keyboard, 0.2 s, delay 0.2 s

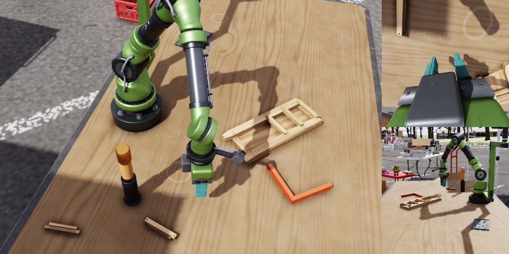R 32 813 532, 0 100 0, -6 0 100, 42. Camera 888, 1 74 67, 100 -1 0

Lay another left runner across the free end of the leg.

> a30 f7 s30 e10
